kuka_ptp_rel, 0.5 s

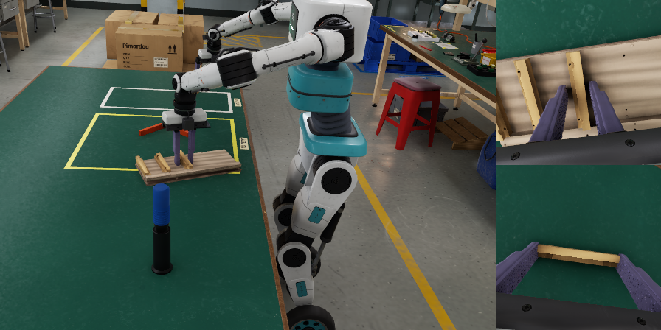R joints 67 66 -99 43 -85 52 45, 447 -714 18, 11 -24 -96, -91 -42 0, 119. L joints 80 34 -107 92 -100 67 -4, 465 164 27, 0 -1 -100, -91 -43 0, 34. Torso joints 392. Base. Camera 314 1519 724, -4 -89 -46, -100 0 7

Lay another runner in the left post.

R: PTP_REL {A1 2.26, A2 1.90, A3 -0.20, A4 3.25, A5 -2.00, A6 1.63, A7 1.71}
R: GRIP(109.0)
L: PTP_REL {A1 1.59, A2 0.77, A3 0.78, A4 1.65, A5 1.02, A6 1.71, A7 0.53}
